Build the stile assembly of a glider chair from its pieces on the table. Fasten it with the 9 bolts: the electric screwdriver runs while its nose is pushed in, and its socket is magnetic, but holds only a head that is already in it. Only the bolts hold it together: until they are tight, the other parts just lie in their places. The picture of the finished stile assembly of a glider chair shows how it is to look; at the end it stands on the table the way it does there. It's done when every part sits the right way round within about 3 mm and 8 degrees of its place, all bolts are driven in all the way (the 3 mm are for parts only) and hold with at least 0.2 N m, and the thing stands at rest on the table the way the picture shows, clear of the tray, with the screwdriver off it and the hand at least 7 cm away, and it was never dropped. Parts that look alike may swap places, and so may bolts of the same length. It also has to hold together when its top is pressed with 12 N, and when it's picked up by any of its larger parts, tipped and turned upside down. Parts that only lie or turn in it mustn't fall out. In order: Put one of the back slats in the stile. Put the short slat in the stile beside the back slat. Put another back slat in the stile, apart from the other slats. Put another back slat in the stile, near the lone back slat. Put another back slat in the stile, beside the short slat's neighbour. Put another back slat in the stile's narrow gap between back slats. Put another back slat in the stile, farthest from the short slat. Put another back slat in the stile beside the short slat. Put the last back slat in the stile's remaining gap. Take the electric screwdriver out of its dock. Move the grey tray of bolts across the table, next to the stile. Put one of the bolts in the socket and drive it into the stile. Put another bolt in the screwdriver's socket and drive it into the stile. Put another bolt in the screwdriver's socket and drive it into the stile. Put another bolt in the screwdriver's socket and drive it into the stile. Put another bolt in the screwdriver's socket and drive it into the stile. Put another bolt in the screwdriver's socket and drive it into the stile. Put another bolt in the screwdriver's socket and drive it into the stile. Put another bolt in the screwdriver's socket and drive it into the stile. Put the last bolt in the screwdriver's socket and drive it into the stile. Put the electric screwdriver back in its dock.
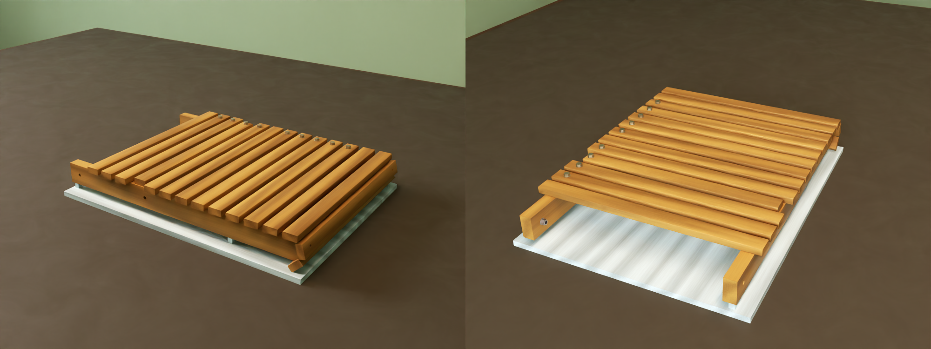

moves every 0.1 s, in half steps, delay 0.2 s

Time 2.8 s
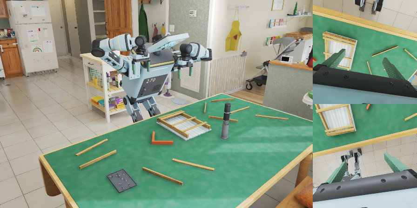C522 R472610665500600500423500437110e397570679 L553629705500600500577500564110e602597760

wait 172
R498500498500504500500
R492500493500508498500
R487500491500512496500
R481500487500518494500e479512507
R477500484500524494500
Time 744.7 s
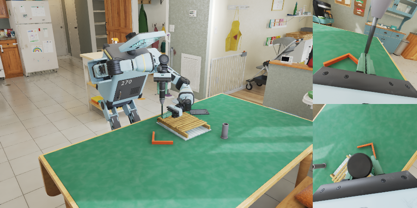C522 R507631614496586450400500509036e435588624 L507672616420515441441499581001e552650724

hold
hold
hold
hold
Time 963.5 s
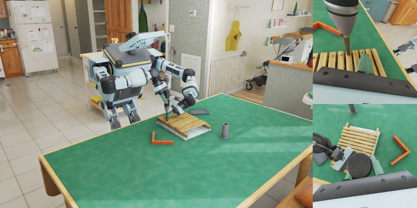C522 R518654636547585477456500410036e424616614 L513689649418553476473500596000e564635734

R500478502
R500460502
R500442502
R500444500 L502496502
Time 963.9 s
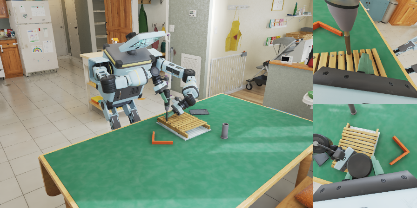C522 R518649636546586478456501410036e425613614 L513689649418553476473500596000e564635734

R500448498 L508486503
R500460498 L518468505500500498500
R500474500 L525456510500500498514
R500488500 L537452519501502492510
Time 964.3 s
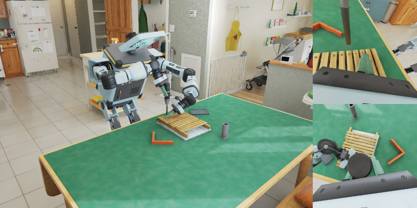C522 R518639636546586478456501410036e425607614 L515685649419553477473500596000e565633736

R500494500 L550452528501502488524
L561456541499504480500
L568460551500506474523
L574460558500508472500
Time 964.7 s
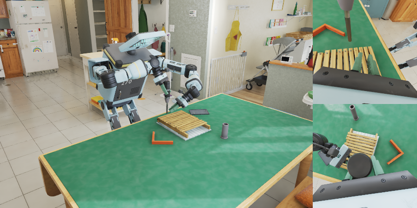C522 R518638636547586478456501410036e425607614 L525675655424561478474503597024e569624743

L578464562500508470511e518446551
L580474560502508470500
L580484558502510468500
L580496558502510468500
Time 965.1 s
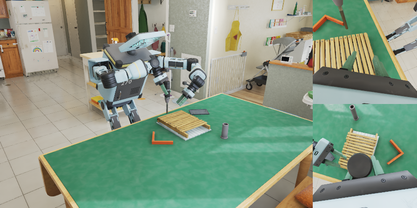C522 R518638636547586478456501410036e425607614 L540668667436574481480507598049e573616752

L582504558502510468500e505474540
L584512558504510468500
L582514556504512470504
L582522556504512470500
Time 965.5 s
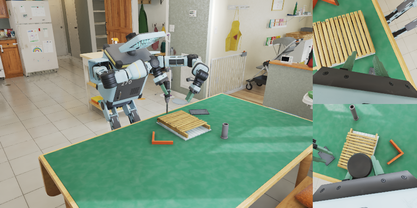C522 R518638636546586478456501410036e426608614 L560668681456589487490509599049e574608764

L580534556504510470497
L578544554504510470500e500500530
L574552552506510472500
L570556553506510472500
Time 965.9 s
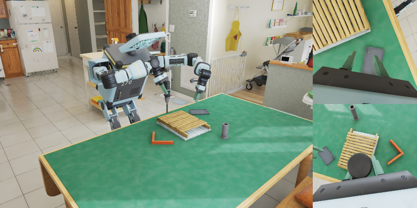C522 R518638636546586478456501410036e426607614 L577675693476597493500507600050e575608771

L566560553506510474500
L561554545506508478500
L552554536505506482500
L536552525503504486500
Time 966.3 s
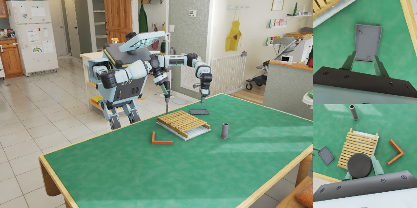C522 R518638636547586478456501410036e425607614 L592687704493600498508502600050e574611776

L519546513501502492500e500508498
L508534507
L502518500500500498500
L500508500
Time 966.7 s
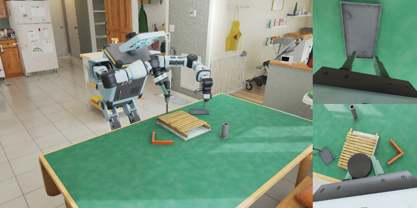C522 R518638636547586478456501410036e425607614 L597697708500600500510500599050e574614776

hold
hold
L500500500
hold
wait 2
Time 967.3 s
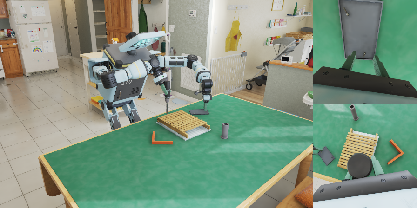C522 R518638636547586478456501410036e425607614 L597698708500600500510500599050e575614775

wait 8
L500500500500500500460
L498500500500504500500
L498502500500506500500
L498504500500506500500
L500504498
L500504498
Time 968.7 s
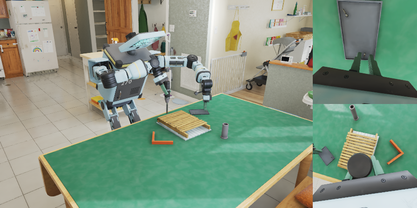C522 R518638636547586478456501410036e425607614 L597698707500600500513500599014e575614775

hold
L500504500
L500504500
L500506500
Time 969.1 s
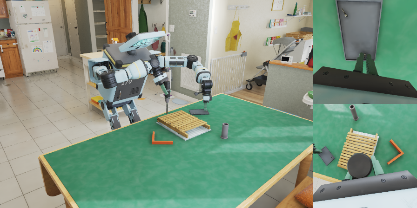C522 R518638636547586478456501410036e425607614 L597699707500600500514500599010e575615775

hold
L500504500
L498504500
L498504500
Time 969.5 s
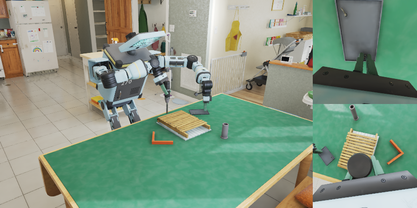C522 R518638636547586478456501410036e425607614 L597700707500600500514500599010e575615775

L500504502
L500506502
L500506502
L500504500
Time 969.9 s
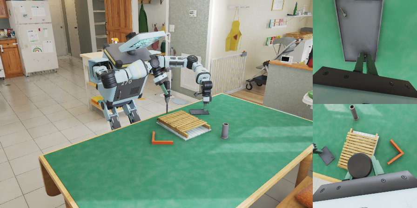C522 R518638636547586478456501410036e425607614 L597701707500600500514500599010e575616774

L500500500
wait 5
L500500500500500500490
hold
hold
L500500502
